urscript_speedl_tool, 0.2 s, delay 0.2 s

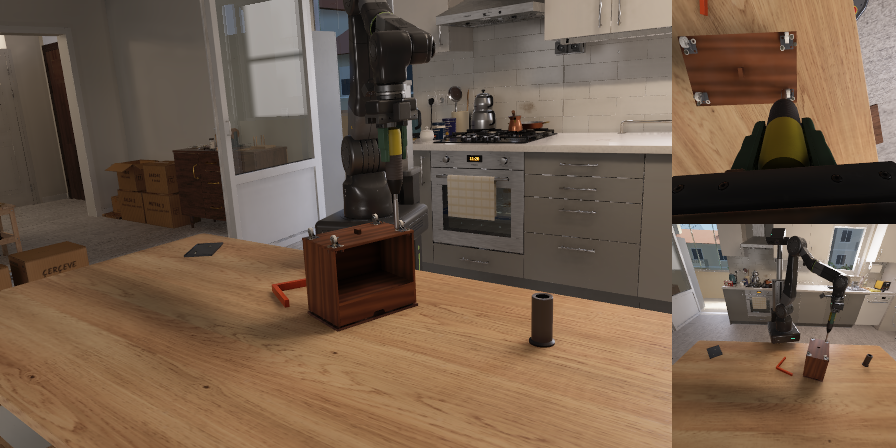R 117 148 1252, 0 100 0, 82 0 57, 37. Base. Camera 503, -2 23 97, 100 7 0

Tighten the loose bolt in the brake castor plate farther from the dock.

speedl(in_tool([-0.011, -0.100, -0.095, 0.00, 0.00, 0.02]), a=5)
rq_move(192)
set_base([0.000, 0.000, 0.00])
